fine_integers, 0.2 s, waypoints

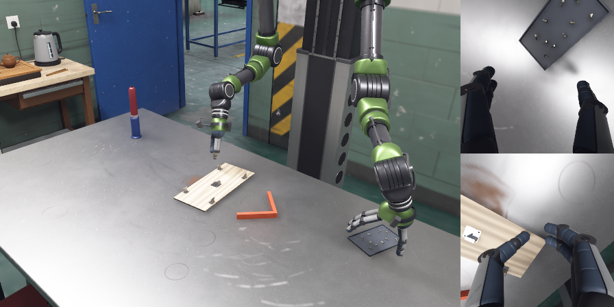R 379 -161 71, 1 -14 -99, -71 -70 9, 23, tips 0 -21 145, 12 20 147, -12 20 147. L 457 531 76, -4 -36 -93, -33 88 -33, 126, tips 0 76 146, 12 -74 147, -12 -74 146. Base. Camera 1455 861 836, -67 -59 -46, -67 75 2
37942,-16075,7074,27804,-11616,1043,2348,0,-2078,14531,1151,1971,14669,-1152,1990,14667,45698,53084,7576,4931,-29493,5404,12610,0,7556,14574,1152,-7413,14652,-1151,-7386,14646,0,0,0

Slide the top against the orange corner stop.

37903,-16772,6922,27878,-11662,989,2334,0,-2085,14527,1151,1983,14664,-1152,1955,14661,45680,52374,8019,4936,-29534,5266,12610,0,7552,14577,1151,-7407,14657,-1151,-7346,14661,-286,-4495,-1
